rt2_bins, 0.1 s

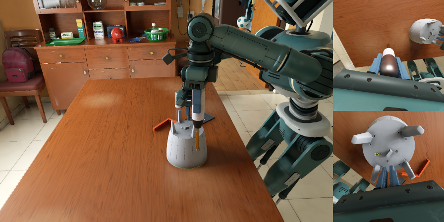R 473 92 181, -5 -15 -99, 95 -31 0, 8. L 492 394 397, -1 0 -100, -38 -93 0, 36. Base. Camera 595 1004 716, -2 -88 -48, -100 3 -3

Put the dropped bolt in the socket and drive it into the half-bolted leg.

0 128 128 124 128 128 130 234 128 128 128 128 128 128 254 128 128 128
